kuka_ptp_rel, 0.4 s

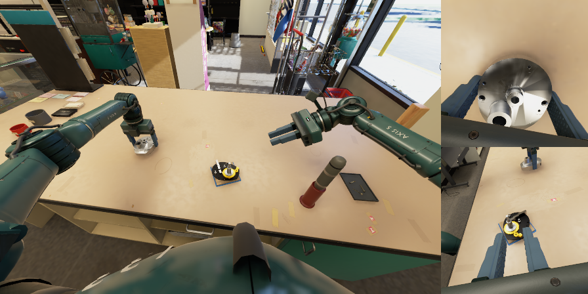R joints 67 44 -65 82 -52 69 -71, 514 -106 180, -8 86 -50, 100 9 0, 24. L joints 70 39 -68 41 -107 84 8, 588 425 22, 0 0 -100, 13 -99 0, 88. Torso joints 333. Base. Camera 111 11 506, 72 10 -69, 14 -99 0

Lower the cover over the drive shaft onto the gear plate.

L: PTP_REL {A1 2.04, A2 1.38, A3 0.16, A4 2.86, A5 0.20, A6 2.99, A7 1.37}
L: GRIP(77.8)
